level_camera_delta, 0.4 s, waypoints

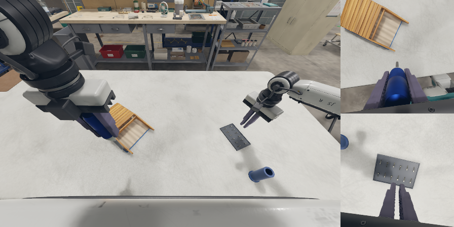R 381 491 314, 4 100 1, -45 0 90, 9. L -184 294 161, 0 100 0, 100 0 -2, 37. Base. Head 0 52. Camera 597, 0 79 62, 100 0 0

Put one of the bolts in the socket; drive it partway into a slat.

R527541498502508499501 L500499500500500500463 B500500500 E500501
